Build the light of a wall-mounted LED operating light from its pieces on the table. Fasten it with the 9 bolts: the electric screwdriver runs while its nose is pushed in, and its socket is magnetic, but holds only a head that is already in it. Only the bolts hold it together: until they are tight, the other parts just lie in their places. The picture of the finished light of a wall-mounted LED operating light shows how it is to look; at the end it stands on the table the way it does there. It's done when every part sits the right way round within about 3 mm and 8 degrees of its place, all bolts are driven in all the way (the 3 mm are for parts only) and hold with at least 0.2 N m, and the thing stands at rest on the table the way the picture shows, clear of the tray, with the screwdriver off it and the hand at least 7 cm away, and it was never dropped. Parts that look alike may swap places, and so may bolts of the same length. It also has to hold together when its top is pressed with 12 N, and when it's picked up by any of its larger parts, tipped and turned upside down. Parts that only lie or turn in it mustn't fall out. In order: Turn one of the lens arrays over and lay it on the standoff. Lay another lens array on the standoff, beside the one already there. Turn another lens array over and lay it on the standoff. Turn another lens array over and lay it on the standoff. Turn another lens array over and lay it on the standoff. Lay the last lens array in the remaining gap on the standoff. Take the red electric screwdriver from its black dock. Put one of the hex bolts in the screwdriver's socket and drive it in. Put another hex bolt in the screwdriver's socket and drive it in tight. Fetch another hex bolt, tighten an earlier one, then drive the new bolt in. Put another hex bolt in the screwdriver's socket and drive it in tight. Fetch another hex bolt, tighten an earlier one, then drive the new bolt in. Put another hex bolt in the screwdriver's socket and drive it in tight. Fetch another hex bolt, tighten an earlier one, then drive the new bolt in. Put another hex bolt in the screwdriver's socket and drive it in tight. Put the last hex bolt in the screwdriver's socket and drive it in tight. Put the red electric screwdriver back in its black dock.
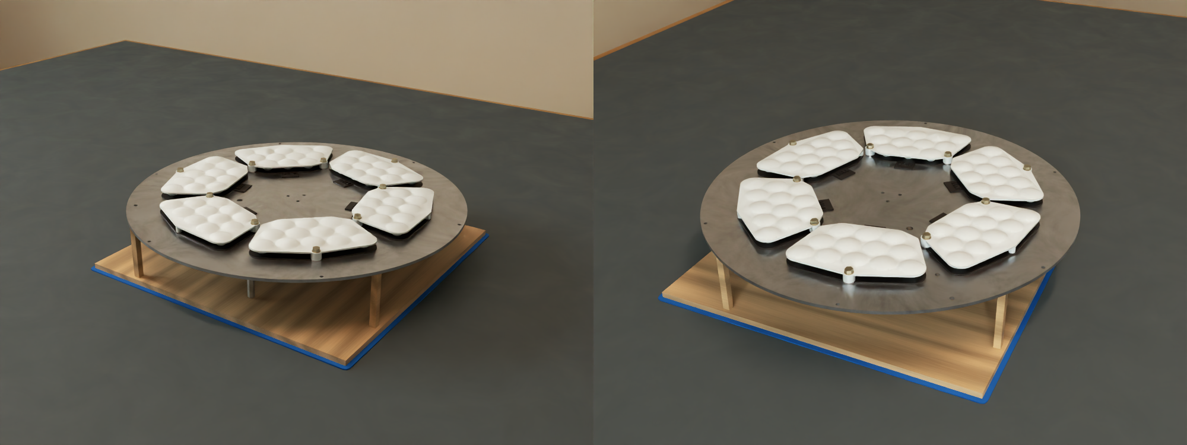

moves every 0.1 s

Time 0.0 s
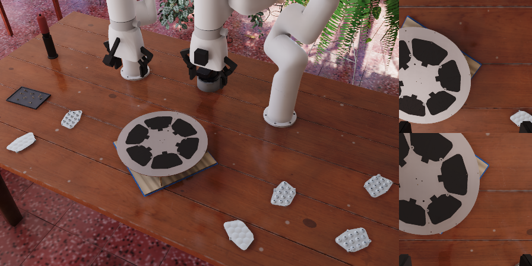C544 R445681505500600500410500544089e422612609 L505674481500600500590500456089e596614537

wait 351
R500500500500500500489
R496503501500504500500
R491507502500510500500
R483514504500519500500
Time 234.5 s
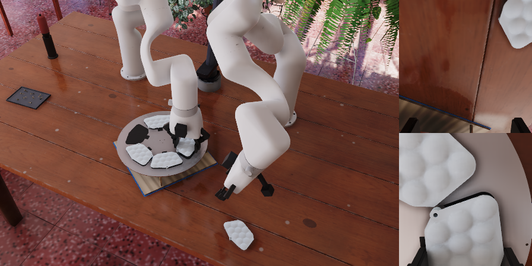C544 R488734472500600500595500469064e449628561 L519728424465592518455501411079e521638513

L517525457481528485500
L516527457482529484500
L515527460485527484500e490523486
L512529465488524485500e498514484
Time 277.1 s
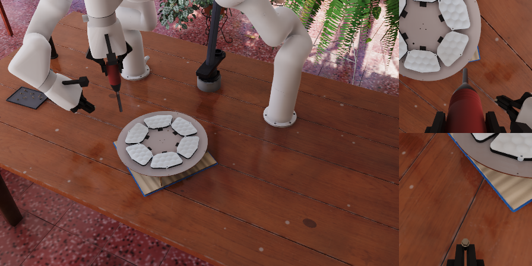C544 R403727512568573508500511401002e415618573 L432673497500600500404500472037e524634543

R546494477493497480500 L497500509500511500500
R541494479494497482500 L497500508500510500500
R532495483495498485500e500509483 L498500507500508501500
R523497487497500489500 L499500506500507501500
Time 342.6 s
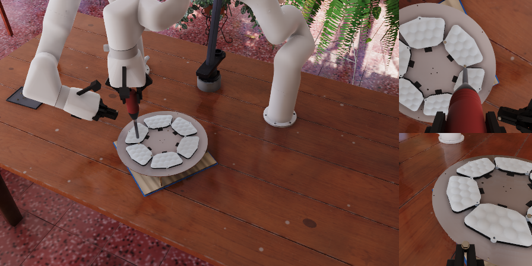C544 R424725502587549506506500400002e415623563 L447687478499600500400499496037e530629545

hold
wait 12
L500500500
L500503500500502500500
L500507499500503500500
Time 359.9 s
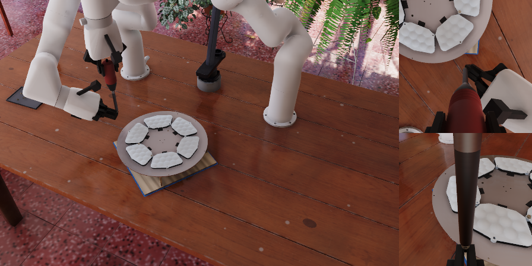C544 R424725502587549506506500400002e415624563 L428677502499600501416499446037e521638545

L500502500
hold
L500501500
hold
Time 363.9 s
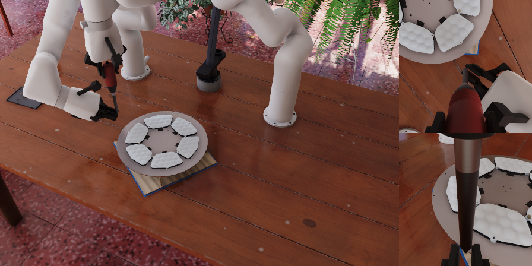C544 R424725502587549506506500400011e415624563 L428679502499600501416500445037e521638546

R485500499e498504494 L512495496
R471501507495498505500 L519495482
R461504517489496511503 L524499468
R454505525484495515500 L527503457
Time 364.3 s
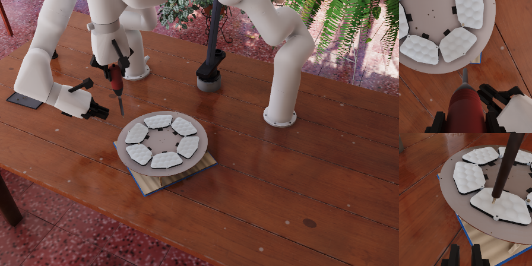C544 R415725503584553505509495401011e414623565 L434678497499600500416499446037e525634547

R456507529483493517500 L525504458
R454507530483491519495 L530506459e505494497
R454508531484490520500 L535505463
R456508530485490520500 L539504472
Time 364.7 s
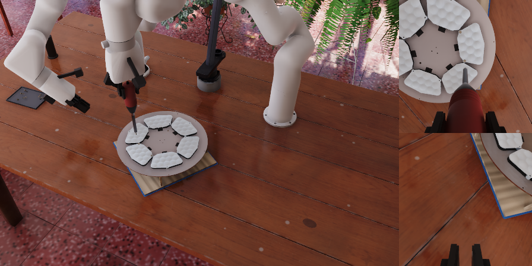C544 R395728515568573497523474406012e415617577 L446681479499600501416500445037e528631545

R455507531485489521500 L544505479
R456506531486488521500 L548506486e523488515
R456506531487488522500 L551506492
R455506531488488522500 L547508495
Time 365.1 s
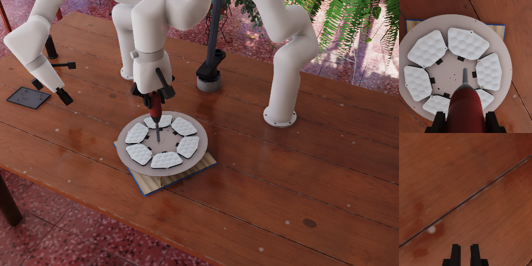C544 R374731530542590487550465421009e417613590 L469684470498600501416499446037e538625551

R455506530489488522500 L540510495
R454508531490487523500 L526512497
R454509531491487523500 L513510497499500499500
R455510531492487523500 L504506499
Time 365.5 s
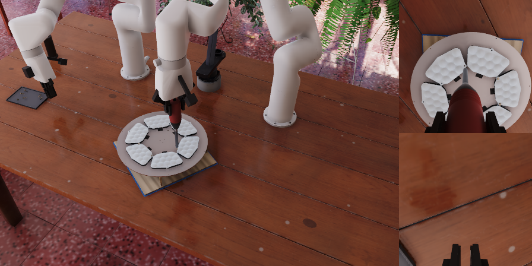C544 R354734543515596478574474438009e418612598 L481689468499600500416499445037e543624555

R455510531493487523500 L501502500
R460513528495488522500
R466516524496490519500
R477518518498494514500
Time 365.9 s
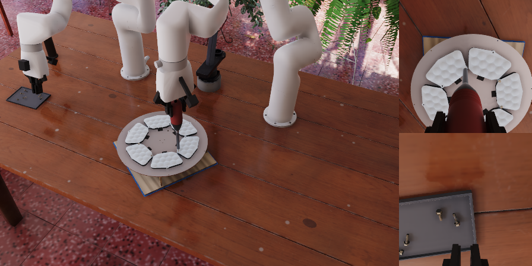C544 R337740555491595469589494455009e415613594 L481690468499600500416499445037e543625556

R489515509500498507500
R497510501501499503500
R499505500
hold
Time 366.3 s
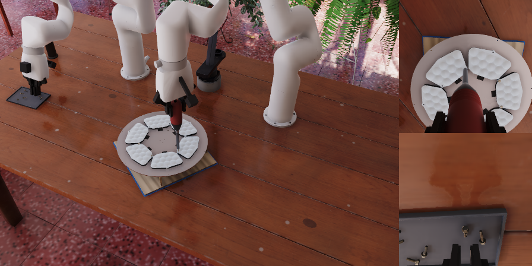C544 R334744558485594469590500457009e412614588 L481690468499600500416499445037e543625556

hold
hold
hold
R500500500
hold
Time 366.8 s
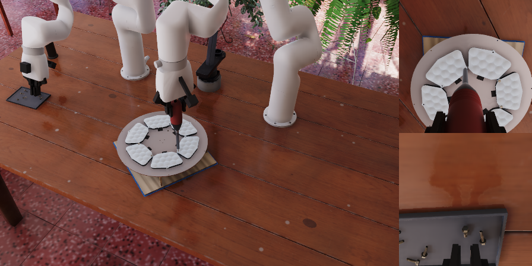C544 R334744558485594469590500457009e412615588 L481689468499600500416499445037e543625556

hold
hold
hold
hold
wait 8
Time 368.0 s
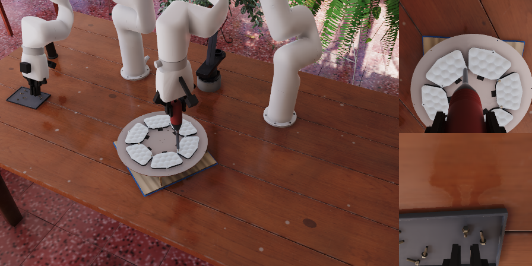C544 R334744558485594469590500457009e412615588 L481689468499600500416499445037e543625556

hold
hold
hold
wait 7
R500504500
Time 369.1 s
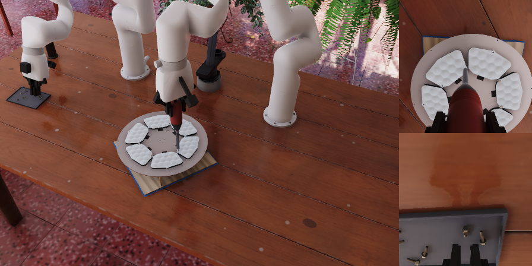C544 R334744558485594469590500457009e412615588 L481689468499600500416499445037e543625556

R501509501 L499500500
R501510501 L499501501
R500505500 L499501501
R500503499 L500501500
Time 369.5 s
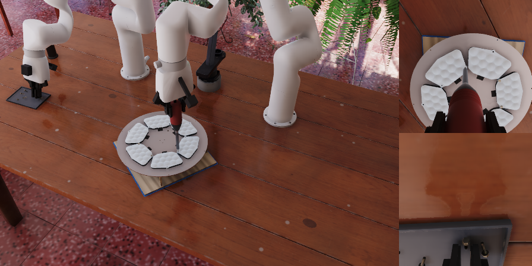C544 R334747558485594469590500457009e410616585 L481690469499600500416499445037e543625556

hold
L500500500
R501502500500500500492 L500500500
hold
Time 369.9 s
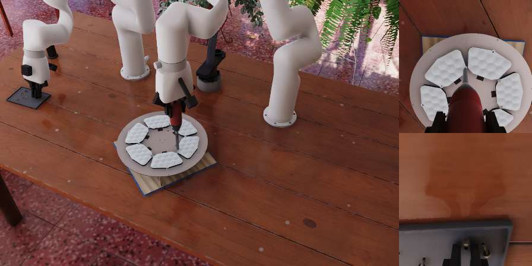C544 R334747558485594469590500456008e409616584 L481691469499600500416499445037e542625556

L500500500
hold
hold
hold
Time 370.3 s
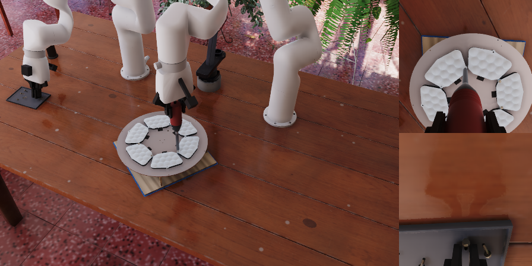C544 R334748558485594469590500456003e409616584 L481691469499600500416499445037e542625556

R500501500
L500500500
hold
L500501501
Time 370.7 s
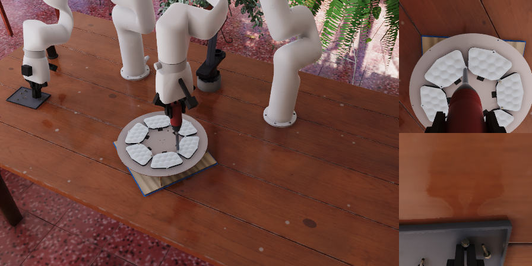C544 R334748558485594469590500456002e409616584 L481691469499600500416499445037e542625556

hold
hold
hold
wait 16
L500500499
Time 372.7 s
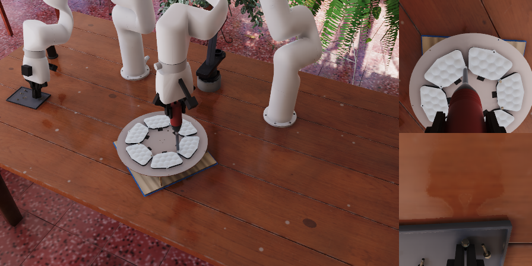C544 R334748558485594469590500456002e409616584 L481691469499600500416499445037e542625556

hold
L500501500
L500501500
L500501500
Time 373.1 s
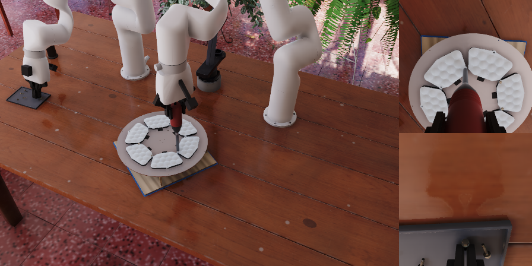C544 R334748558485594469590500456002e409616584 L481692469499600500416499445037e542625556

L500500500
L501500500
L501500500
L500501500
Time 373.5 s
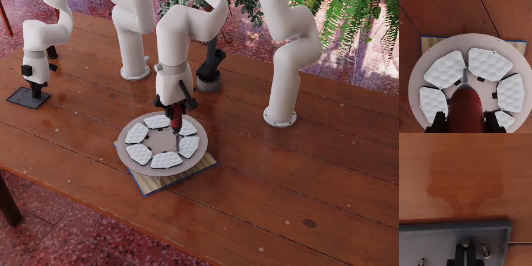C544 R334748558485594469590500456002e409616584 L481693469499600500416499445037e542625556

hold
hold
hold
hold
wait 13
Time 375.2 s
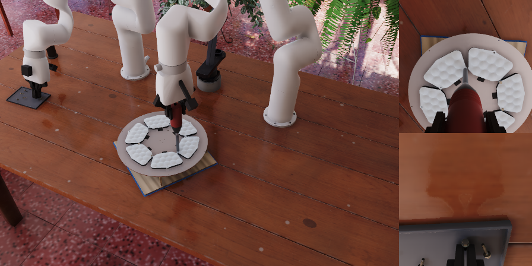C544 R334748558485594469590500456002e409616584 L481693469499600500416499445037e542625556

R501497500
R502489500500501499500 L500503500
R507480495499503496500 L500505500
R519476487497508490500 L500506501
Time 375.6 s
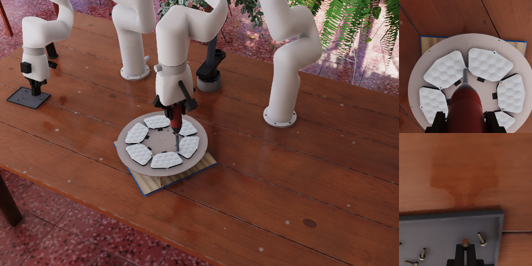C544 R335743557487594469589498455002e413614589 L481693469499600500416500445037e542625556

R531476481497513484500 L500506501
R538482478498516480500
R544485474498519477500
R547490473499519475500
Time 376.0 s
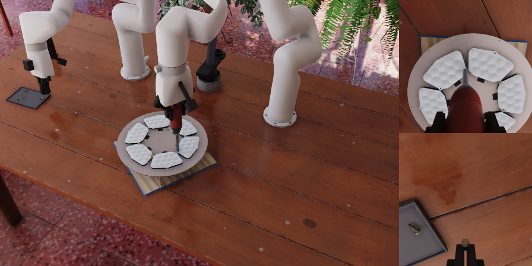C544 R351735548505594467572474436002e420612603 L481694469500600500416500445037e542625556

R548490471500519475500
R550491470501519474500
R549491470502519474500
R548492469504518474500
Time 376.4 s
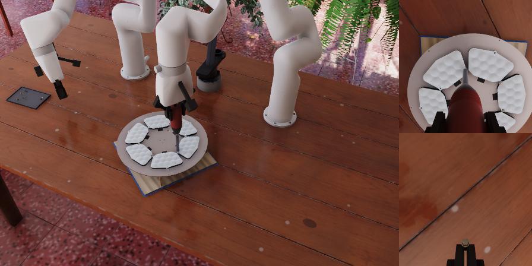C544 R369732537525590464543457421002e422612605 L481694469500600500416500445037e542625556

R547493468505517474500
R548494469506517474500 L501504500
R548494470507517474500
R549495470509516474500
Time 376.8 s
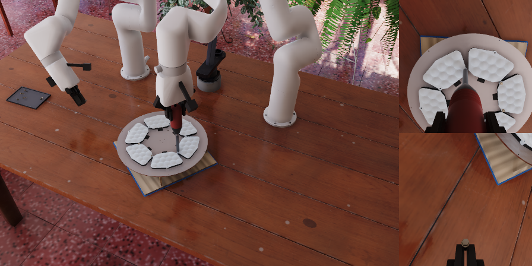C544 R392729523551578462499457410002e421612600 L481694469499600500416499445037e542625556

R547496471510515474500
R549494470511514473500
R546492471511513474500
R543494472511511476500
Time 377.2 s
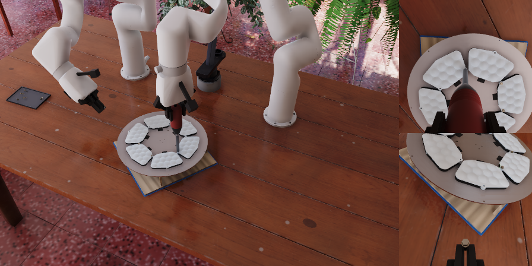C544 R413726511569561462467480408002e420613590 L481694469499600500416499445037e542625556

R534496476510509480500
R524497483507506486500
R514498489504504492500
R506499495502502496500 L500501500
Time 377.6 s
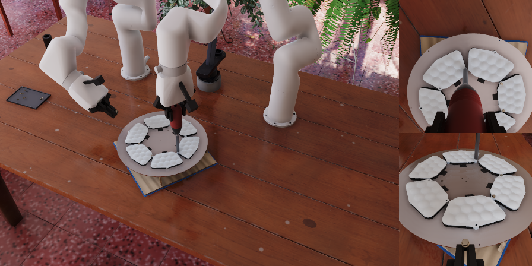C544 R423725504578550462457498410002e419614583 L481694469499600500416499445037e542625556

L500499500
L500498500
L500497500
L500495500
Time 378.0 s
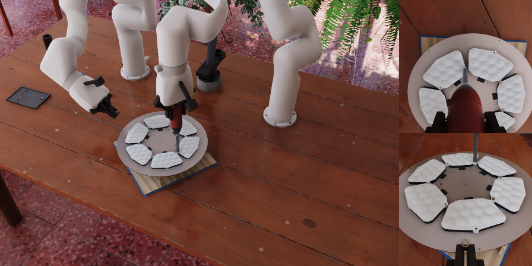C544 R424725503578549462456500410002e419614583 L481693469499600500416499445037e542625556

L500492500
L499487500
L499487500
L499489500
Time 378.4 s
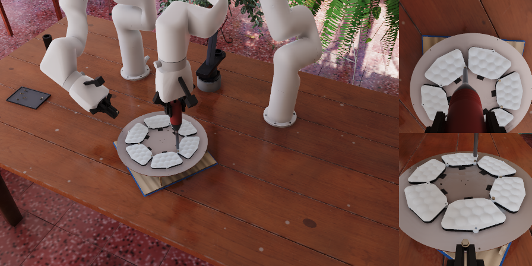C544 R424725503578549462456500410002e419614583 L481689469499600500416499446037e542625556

L499492500
L499495500
hold
hold
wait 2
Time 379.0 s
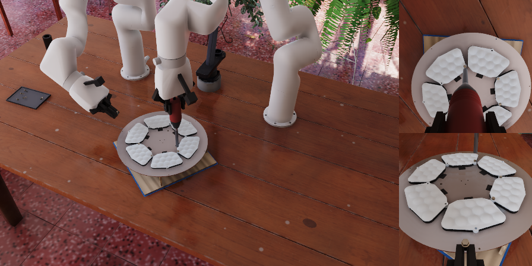C544 R424725503578549462456500410002e419614583 L480688469499600500416499445037e543625556

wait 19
L500497500
L499489500
L495480502500499500500
L486470507500498500500
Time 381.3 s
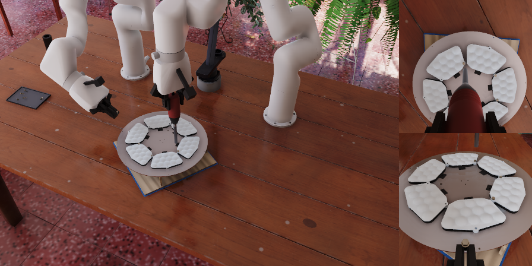C544 R424725503578549462456500410002e419614583 L479682470499600500417499444037e543624555

L476466514500496500500
L466470520500494500500
L461481524500493500500
L457489528500493500500
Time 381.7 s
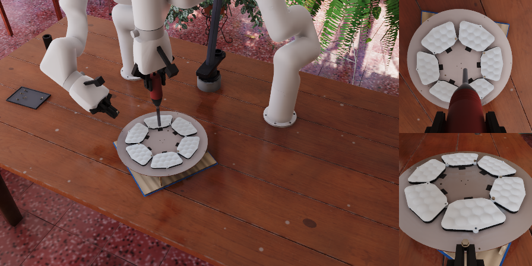C544 R424725503578549462456500410002e419614583 L464671478499600499422499437037e539625553

L455495530500493500500
L456499530500493500500
L455499529501492501500
L456499528501492501500
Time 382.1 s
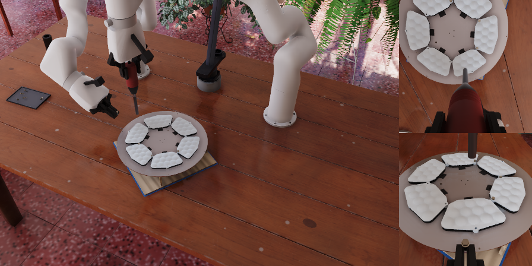C544 R424725503578549461456500410002e419614583 L445671491499600500430500429037e531630550

L458500526500492500500
L460501524500493500500
L467502520500495501500
L478503512500496501500
